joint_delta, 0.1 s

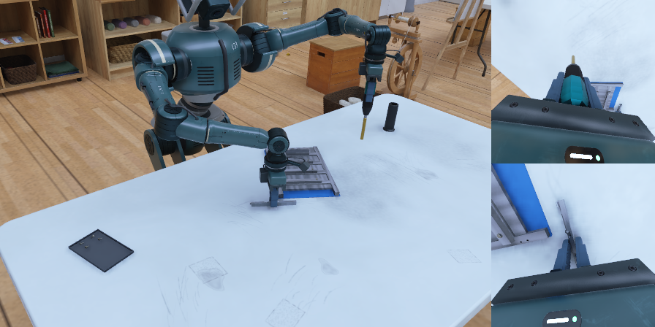R joints 80 21 -95 77 -97 80 -1, 520 -83 776, 0 0 -100, 85 -53 0, 11. L joints 124 61 -116 90 -74 95 -109, 470 377 998, 0 1 -100, 70 -71 -1, 34. Torso joints 315. Base. Camera 1356 -873 1575, -67 54 -50, 62 79 3

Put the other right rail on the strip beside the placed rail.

R500500500501500500500489 L501502501501501500498467 B500500500
